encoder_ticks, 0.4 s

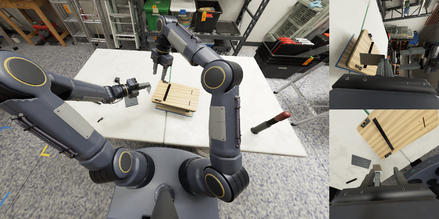R joints -29 57 11 40 -11 99 78, 517 86 277, -20 17 -97, -64 -76 0, 54. L joints 12 20 -7 122 92 53 111, 491 151 221, 62 -74 -26, 4 -30 95, 1. Torso joints 455. Base. Camera 42 8 694, 52 5 -85, 10 -100 0
1718,2697,2170,2507,1925,3169,2936,54,2187,2277,1968,3439,3094,2649,3308,1,455,0,0,2048

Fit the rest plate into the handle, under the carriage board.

1718,2697,2170,2507,1925,3168,2936,54,2085,2261,2031,3500,3405,2506,3259,1,455,0,0,2048
